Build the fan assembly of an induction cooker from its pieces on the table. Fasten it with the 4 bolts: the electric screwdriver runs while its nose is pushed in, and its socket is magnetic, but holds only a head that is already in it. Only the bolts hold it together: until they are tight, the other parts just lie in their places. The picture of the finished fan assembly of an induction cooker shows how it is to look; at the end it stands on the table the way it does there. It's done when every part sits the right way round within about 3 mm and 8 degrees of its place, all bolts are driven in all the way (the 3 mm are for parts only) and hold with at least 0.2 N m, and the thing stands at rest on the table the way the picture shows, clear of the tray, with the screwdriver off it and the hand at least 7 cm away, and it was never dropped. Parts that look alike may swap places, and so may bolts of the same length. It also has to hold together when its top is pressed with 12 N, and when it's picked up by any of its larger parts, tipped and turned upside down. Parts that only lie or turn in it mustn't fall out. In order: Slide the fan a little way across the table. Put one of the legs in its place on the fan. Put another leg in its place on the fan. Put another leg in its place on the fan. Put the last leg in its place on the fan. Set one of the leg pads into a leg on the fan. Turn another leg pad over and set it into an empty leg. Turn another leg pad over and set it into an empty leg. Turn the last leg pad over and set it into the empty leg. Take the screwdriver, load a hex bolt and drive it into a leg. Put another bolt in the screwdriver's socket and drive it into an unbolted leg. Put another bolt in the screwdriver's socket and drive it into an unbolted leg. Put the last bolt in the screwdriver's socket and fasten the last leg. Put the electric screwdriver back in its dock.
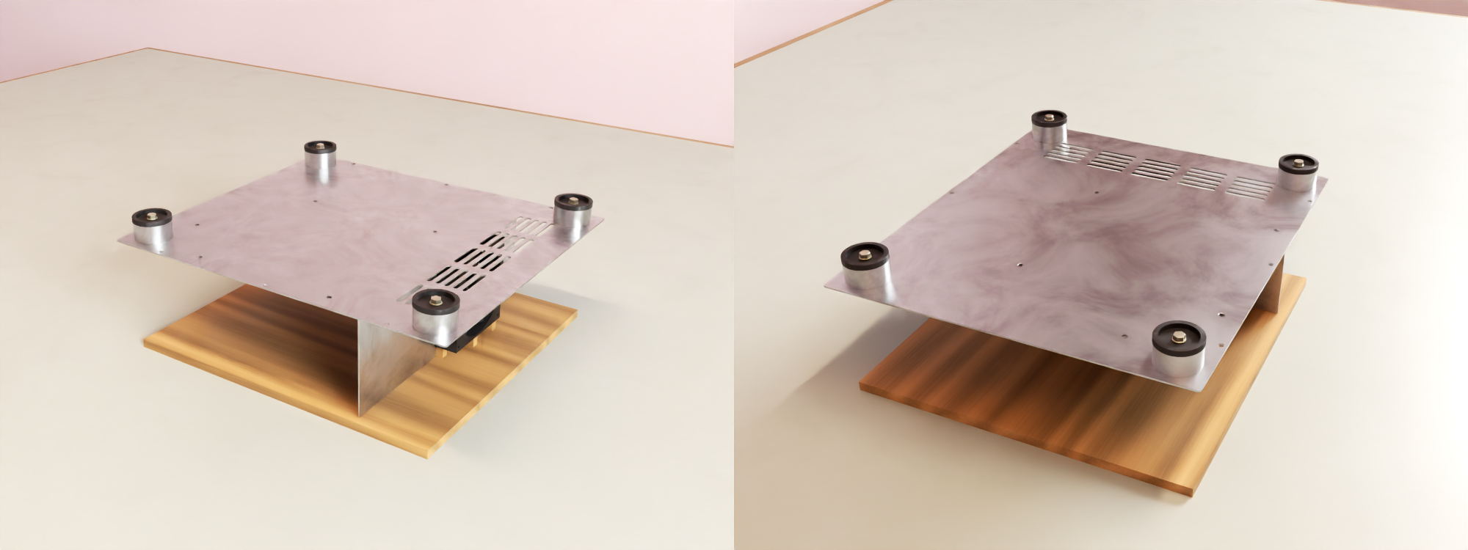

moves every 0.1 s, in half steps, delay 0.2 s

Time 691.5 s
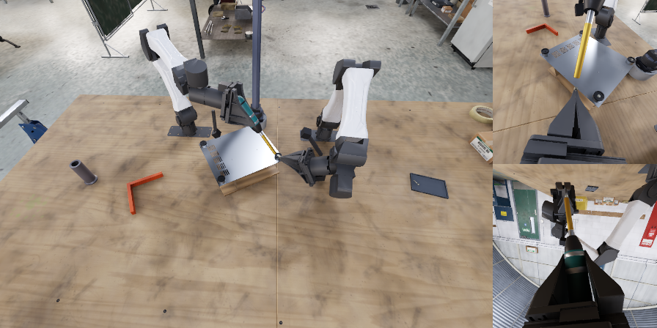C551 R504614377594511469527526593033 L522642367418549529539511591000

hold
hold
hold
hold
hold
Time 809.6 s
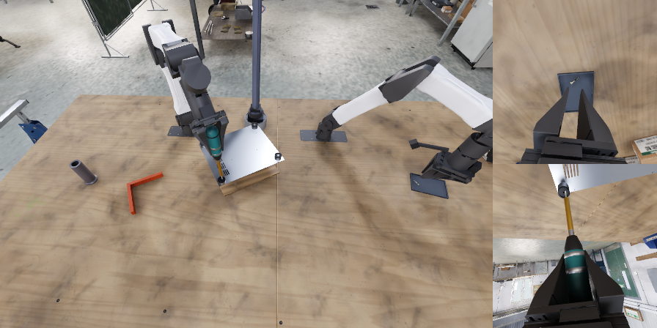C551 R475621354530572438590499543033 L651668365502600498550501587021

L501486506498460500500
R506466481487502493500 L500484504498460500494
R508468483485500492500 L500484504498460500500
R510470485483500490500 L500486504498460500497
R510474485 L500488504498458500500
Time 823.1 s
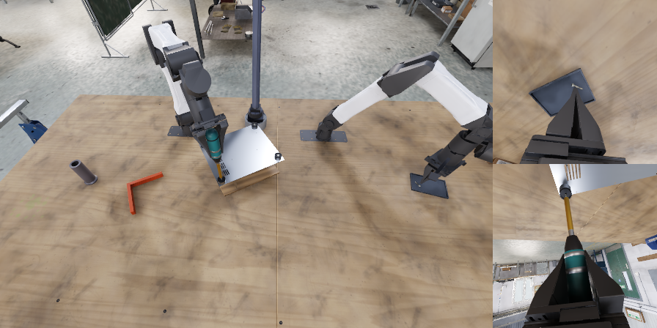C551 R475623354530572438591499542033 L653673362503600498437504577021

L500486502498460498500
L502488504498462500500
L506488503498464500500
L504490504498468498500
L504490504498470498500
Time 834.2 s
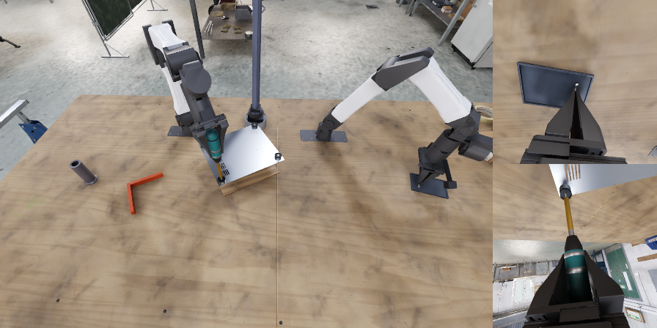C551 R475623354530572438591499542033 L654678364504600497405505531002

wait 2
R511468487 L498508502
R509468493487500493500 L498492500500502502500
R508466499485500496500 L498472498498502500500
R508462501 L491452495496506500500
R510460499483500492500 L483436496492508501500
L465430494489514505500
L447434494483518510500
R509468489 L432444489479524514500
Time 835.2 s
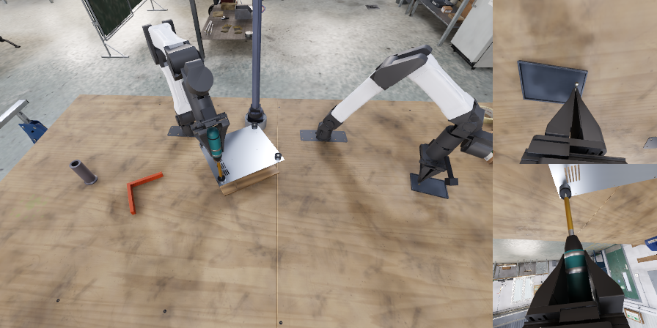C551 R475623356529572437590501543033 L651672364501600496406502534002

R509472489 L420452487478528517500
R507474489 L412458488480528518500
R507472489 L408460490480528518500
R507472489487500493500 L408460490478528519500
R507476489 L410460490476528517500
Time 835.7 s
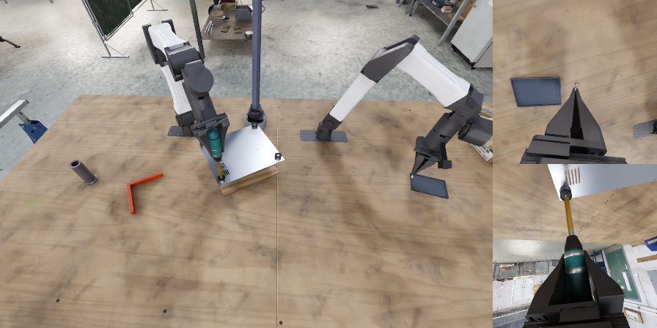C551 R475625356529572437590501543033 L634660362486597482415497552002

R505476489489500493500 L410460490476526517500
L409462492478526519500
R507476491 L411462494478526519500
R507478491491500495500 L413460495476528519500
L415458495476526519500
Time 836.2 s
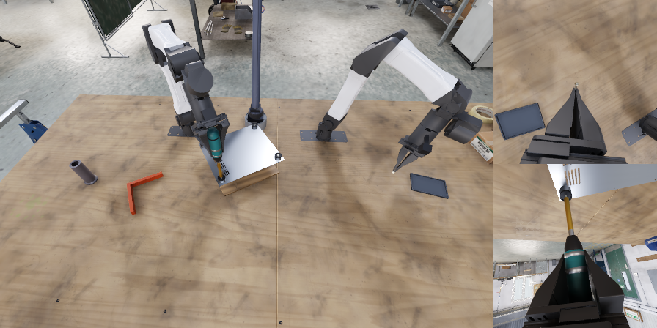C551 R475625356529572437590501543033 L613652359466589470429497570002

L415456493476526521500
L413456495476524521500
L411458498474524521500
L409460498474524521500
R507480491 L409462496474522521500
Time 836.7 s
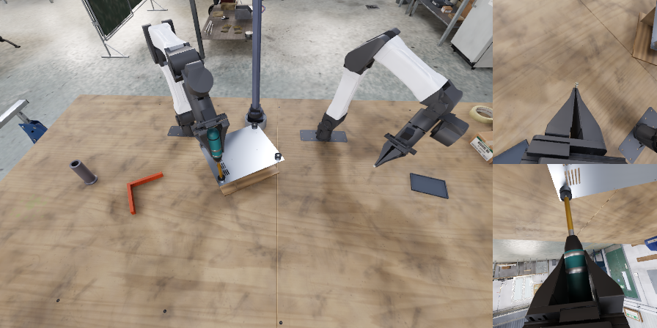C551 R475625356529572437590501543033 L594642358446576463445501583002

L413460497476520521500
L420458501478520519500
L430462500480518518500
L437468497484514516500
L448474500486512516500
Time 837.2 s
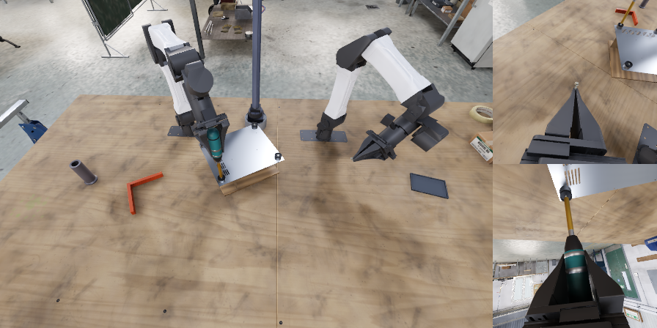C551 R475625356529572437590501543033 L574633357428558462459509591002

L456476503487510513500
L466480504491508511500
L472484503493506507500
L478488502495504507500
L482492504495504507500
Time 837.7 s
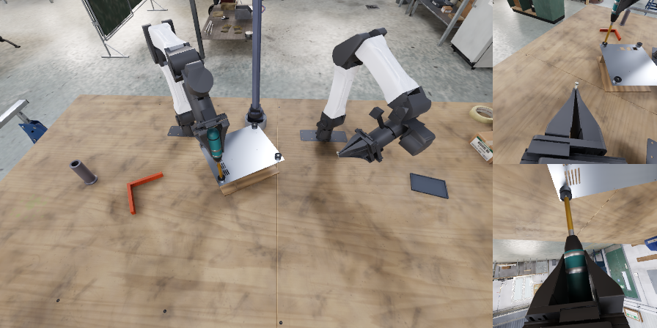C551 R475625356529572437590501543033 L563628357419547464466514593002

L486492504
L488492503496504504500
L490494503
hold
hold
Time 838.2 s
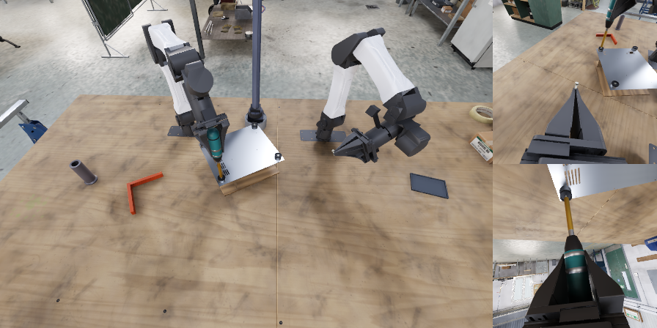C551 R475625356529572437590501543033 L560627358417543465469515594002

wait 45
R507478491
R509478493
R511476491491500495500
R505476489
R500476486491502495500
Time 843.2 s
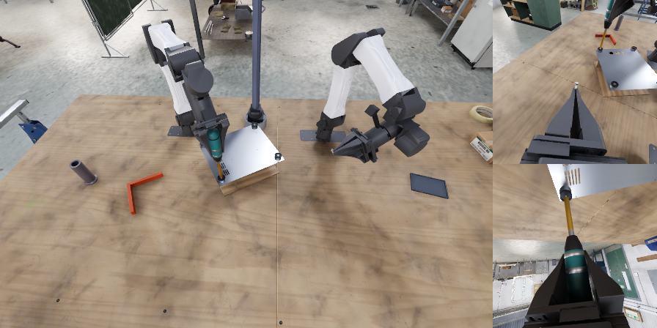C551 R475625356529572437590501543033 L560627358417543465469515594002

R498476486
R501476488491502495500
R507476491
R511476493491500495500
R509476493491498495500
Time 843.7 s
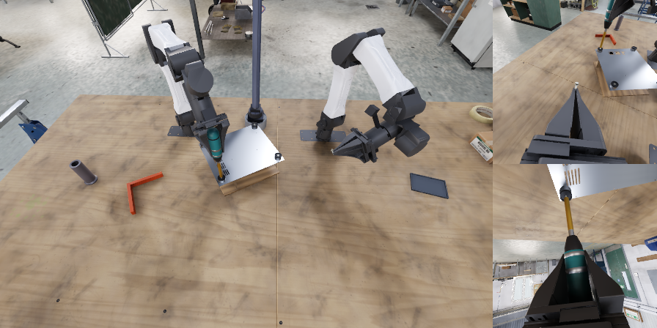C551 R475625356529572437591501542033 L560627358417543465469515594002

hold
R505478489491500495500
R500478486491502495500
R500476486
R502476486
R507478487
R511478491489498495500
R513476491
R513476489
R509476487
R504476483489502493500
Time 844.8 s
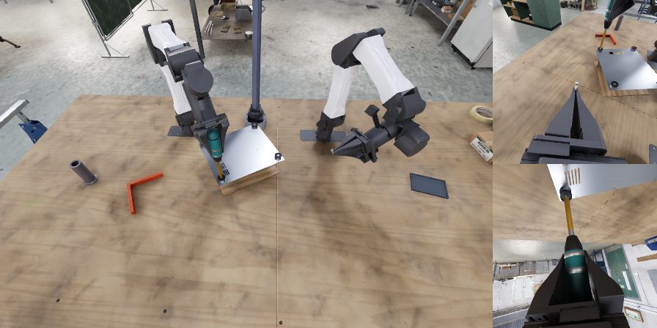C551 R475625356529572437590501543033 L560627358417543465469515594002

R502476482
hold
R508478485
R513478487489500495500
R515478488489498493500
hold
R508480485489500493500
R502480482489502495500
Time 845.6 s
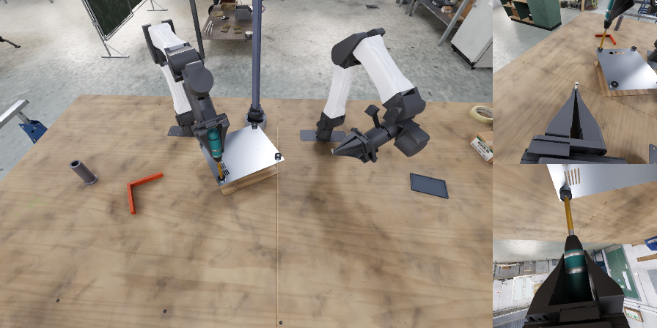C551 R475625356530572437590500543033 L560627358417543465469515594002

R500480484
hold
R507480487
R513480489489500495500
R513480491489498493500
R513480489
hold
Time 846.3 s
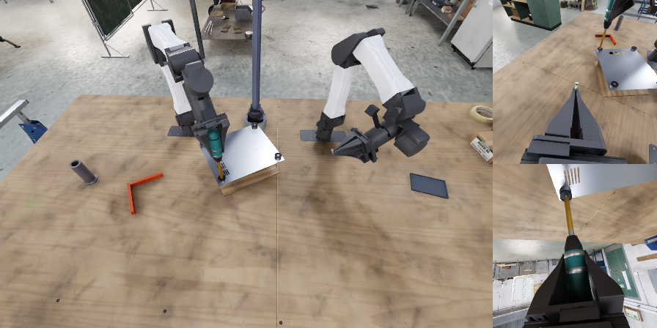C551 R476625356530571436590500543033 L560627358417543465469515594002

hold
R509478491
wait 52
R509472489489500493500
R509466487487500493500
R507464487489500493500
R502460486491502493500
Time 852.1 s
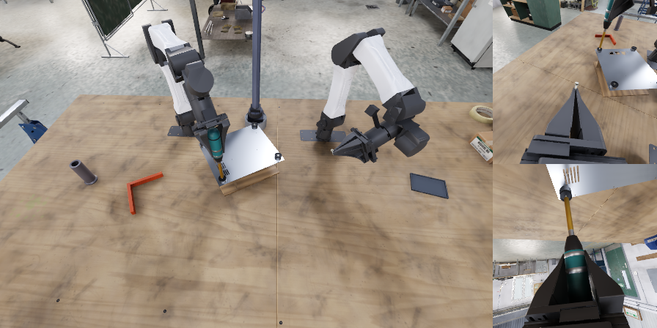C551 R476625356530571436590500543033 L560627358417543465469515594002

R502458486
R502458484491502491500
hold
hold
R508466483485500492500
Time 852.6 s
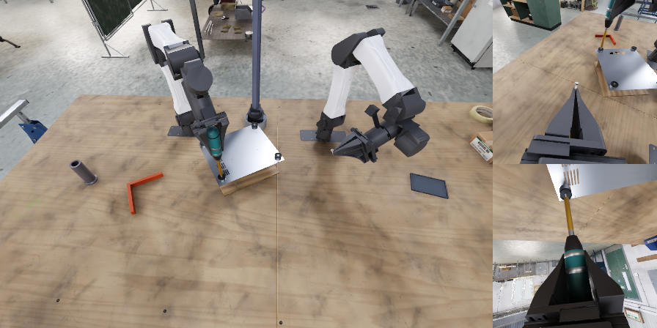C551 R474623356529573438591499542033 L560627358417543465469515594002

R508468483483500490500
R508470483
R506472485
R507472487487500493500
R505474489489500493500
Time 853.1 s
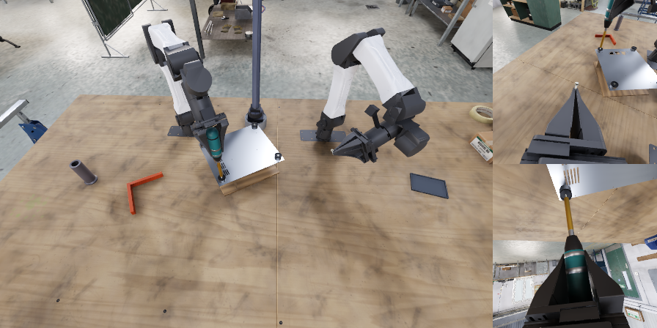C551 R475624356530572437591499542033 L560627358417543465469515594002

R505474489
hold
hold
hold
hold
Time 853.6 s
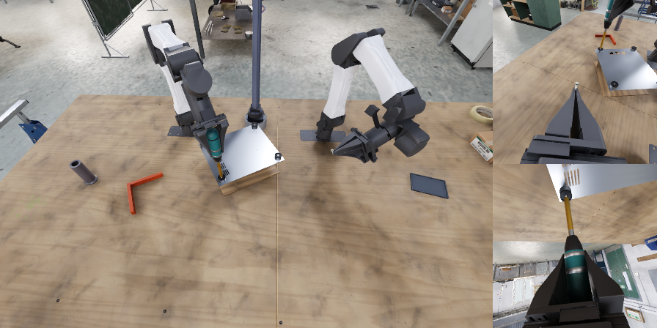C551 R475625356530572437591499542033 L560627358417543465469515594002

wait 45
R507474489
R511476491
R511478489489500493500
R504478485
R500478484491502495500
R500480484491502495500
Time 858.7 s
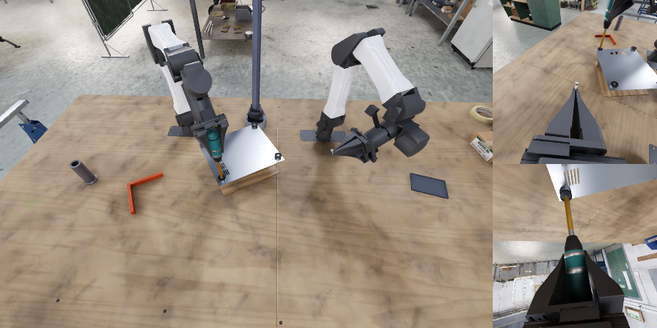C551 R475625356530572437591499542033 L560627358417543465469515594002

hold
R507480487
R513480491489500495500
R513480491491498495500
R511480489
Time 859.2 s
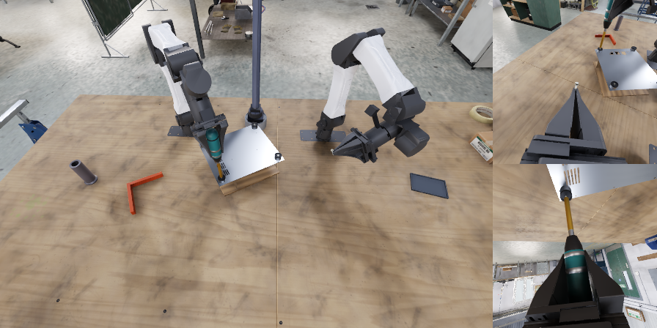C551 R475625356530572437591499542033 L560627358417543466469515594002

R507478487491500495500
R502478486489502495500
R500478486
R502478486
R507478489
R511478491489498495500
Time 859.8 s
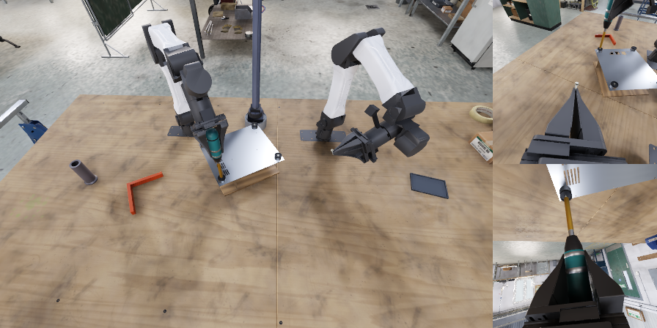C551 R475625356530572437591499542033 L560627358417543466469515594002

R513478491
R511480489
R506480485
R502480484491502495500
R502480484
hold
R509480487489500495500
R513480489489498495500
R515480488
hold
R506478485
R502478482491502493500
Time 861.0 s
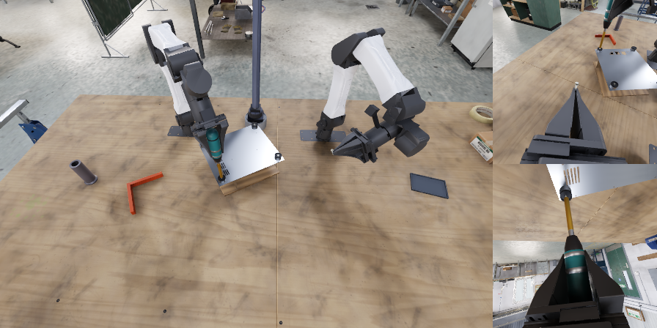C551 R475625356530572437591499542033 L560627358417543466469515594002

R502478482
hold
R509478487489500495500
R515478488489498495500
R515478490
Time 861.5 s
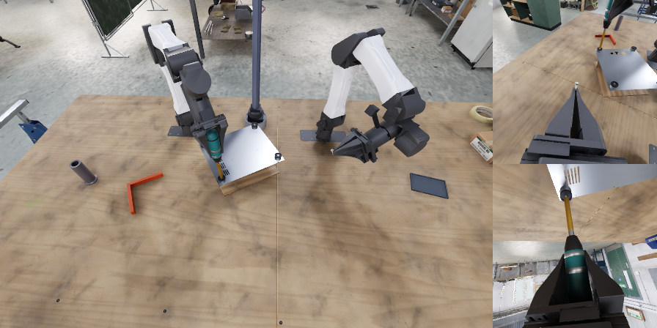C551 R475625355530572437591499542033 L560627358417543466469515594002

hold
R508480485
R502480482489502493500
R502478482
hold
R509480487
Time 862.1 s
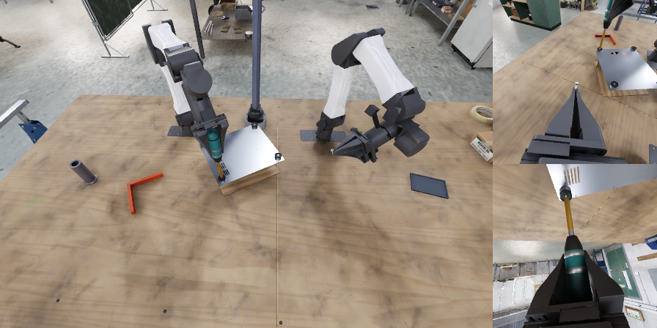C551 R475625355530571437591499542033 L560627358417543466469515594002

R513478491489498495500
R513478491
R513478491
hold
R511478491491498493500
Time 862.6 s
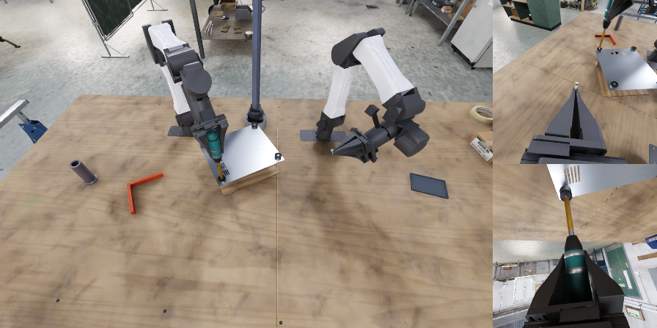C551 R475625355530571437591499542033 L560627358417543466469515594002

hold
hold
hold
hold
hold
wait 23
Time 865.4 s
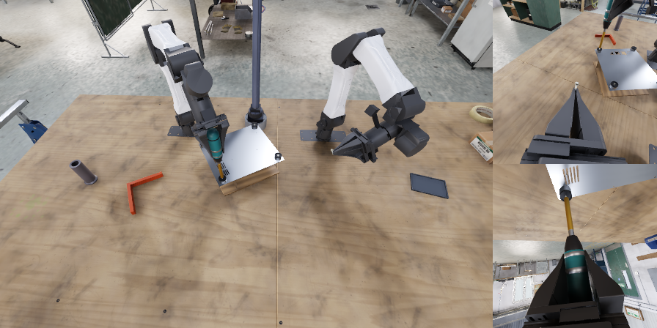C551 R475625355530571437591499542033 L560627358417543466469515594002

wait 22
R511474489489500493500
R511470487487500493500
R507466487
R502464486489502493500
R500462486491502495500
R502458486
hold
hold
R506466483485502492500
hold
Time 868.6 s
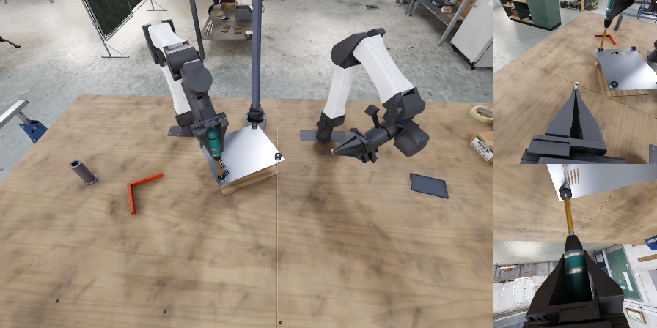C551 R475624356529573438591499542033 L560627358417543466469515594002

R506470481483502490500
R506472483
R505474487485500492500
R503474490489500493500
R503476490
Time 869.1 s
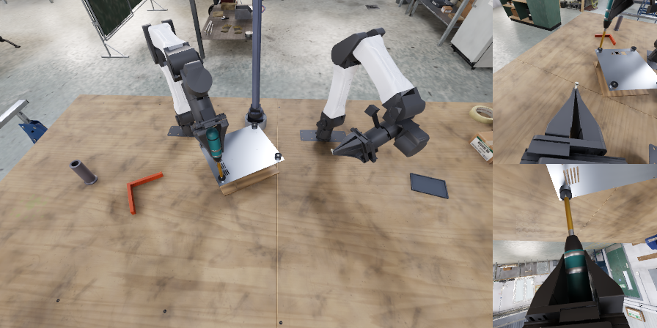C551 R475625356530572437591499541033 L560627358417543466469515594002

hold
hold
hold
hold
hold
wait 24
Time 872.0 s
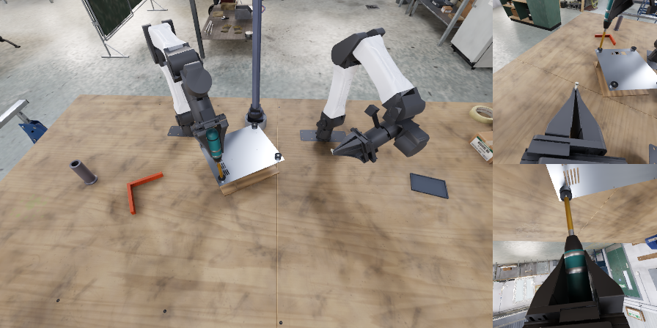C551 R475625356530572437591499542033 L560627358417543466469515594002

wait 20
R507476491
R511476493489498495500
R507476489491500495500
R500478486491502495500
R498478484
R498478484491504495500
R502478486489502495500
R511478489489500495500
R513478491489498495500
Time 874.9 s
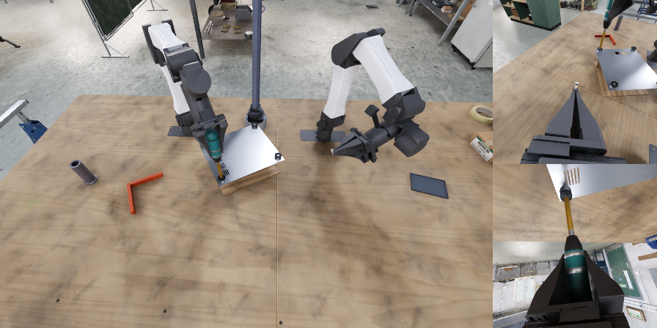C551 R474625355530572437591499541033 L560627358417543466469515594002

hold
R509478487
R502478486489502495500
R500478484
R500478484489502495500
R507478487
R511478489489498495500
R513478491
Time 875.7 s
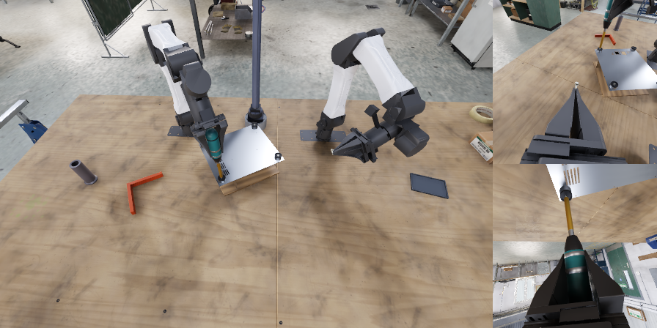C551 R474625355530572437591498541033 L560627358417543466469515594002

R513478489
R510478485
R504478481489502495500
R502478480
R502478482
